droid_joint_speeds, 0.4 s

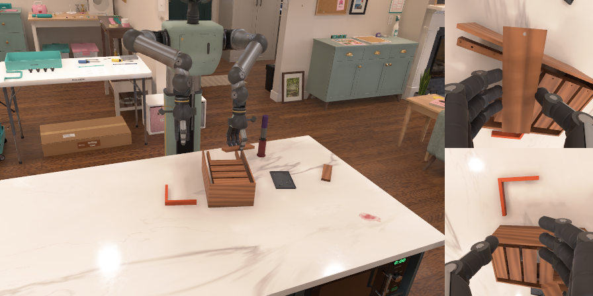R joints 107 28 -115 70 -72 10 -34, 699 -255 1014, 21 -4 -98, -95 24 -21, 52, tips 0 -36 145, 23 33 146, 0 34 147, -23 33 147. L joints 102 -1 -124 60 -58 18 -19, 688 9 938, 19 -5 -98, 98 10 19, 39, tips 0 29 144, 23 -27 146, 0 -27 146, -23 -27 146. Torso joints 760. Base. Camera 2082 -689 1729, -81 36 -46, 38 92 5

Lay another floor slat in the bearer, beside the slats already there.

[0.00, -0.01, 0.00, -0.01, 0.00, 0.00, 0.00, 0.59, 0.000, 0.000, 0.000, 0.000, 0.000, 0.000, 0.000, 0.000, 0.000, 0.000, 0.000, 0.000, 0.01, -0.12, -0.06, 0.30, 0.15, -0.18, -0.33, 0.81, 0.000, 0.000, 0.000, 0.000, 0.000, 0.000, 0.000, 0.000, 0.000, 0.000, 0.000, 0.000, 0.000, 0.000, 0.000, 0.000]
